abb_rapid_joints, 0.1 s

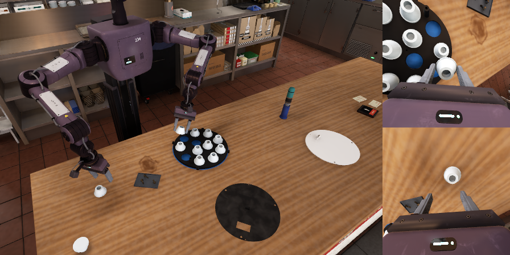R joints 88 71 -107 80 -68 11 -16, 467 -458 85, 2 15 -99, -90 -43 -8, 70. L joints 83 30 -101 94 -54 0 -70, 488 -2 98, 5 -40 -92, -69 -68 26, 54. Torso joints 727. Base. Camera 1216 -661 928, -54 55 -64, 71 70 0
T_ROB_R: MoveAbsJ [88.4,71.4,-107.3,80.1,-68.4,10.9,-16.2], vmax, fine, tool0;
T_ROB_R: g_MoveTo 69.7;
T_ROB_L: MoveAbsJ [82.7,29.7,-100.7,94.2,-53.6,0.3,-70.2], vmax, fine, tool0;
T_ROB_L: g_MoveTo 53.8;
Set_torso [727.4];
Set_base [0.0,0.0,0.0];

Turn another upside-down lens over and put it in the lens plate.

T_ROB_R: MoveAbsJ [88.1,70.3,-108.5,78.3,-69.3,5.6,-17.2], vmax, fine, tool0;
T_ROB_L: MoveAbsJ [84.7,25.4,-103.2,92.9,-59.2,-3.5,-67.9], vmax, fine, tool0;
T_ROB_L: g_MoveTo 45.6;
Set_base [0.0,0.3,0.0];
